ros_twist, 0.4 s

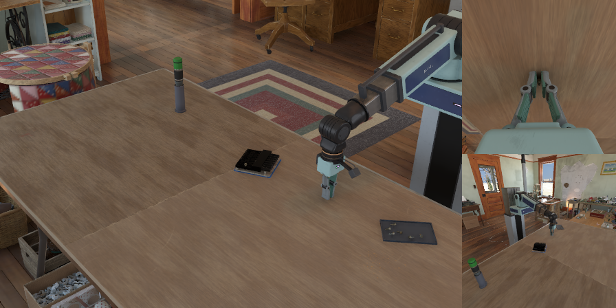R 573 -30 15, 0 -1 -100, 100 1 0, 8. Base. Camera 1782 924 1040, -56 -66 -50, -76 65 -1

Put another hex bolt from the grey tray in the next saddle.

twist: {linear: {x: 0.014, y: -0.051, z: 0.088}, angular: {x: 0.20, y: -0.11, z: -0.15}}
gripper: {position: 0.007}
cmd_vel: {linear: {x: 0.000, y: 0.000}, angular: {z: 0.000}}
